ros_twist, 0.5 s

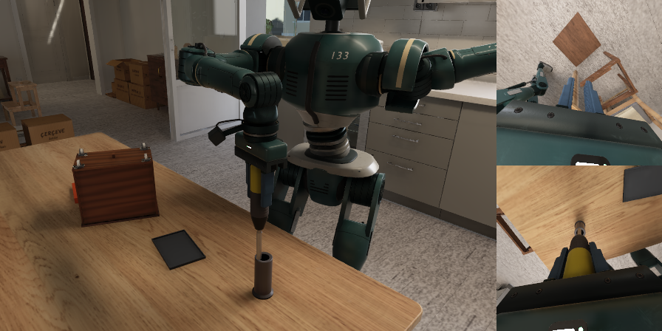R 500 55 245, 0 1 -100, -42 -91 -1, 37. L 239 621 232, 0 -1 -100, 93 36 -1, 20. Base. Camera 1066 388 577, -78 -50 -38, -54 84 1

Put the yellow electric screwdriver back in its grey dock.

right_twist: {linear: {x: 0.008, y: -0.001, z: 0.018}, angular: {x: -0.02, y: -0.02, z: -0.01}}
right_gripper: {position: 0.001}
left_twist: {linear: {x: 0.000, y: 0.000, z: 0.000}, angular: {x: 0.00, y: 0.00, z: 0.00}}
left_gripper: {position: 0.020}
cmd_vel: {linear: {x: 0.000, y: 0.000}, angular: {z: 0.000}}
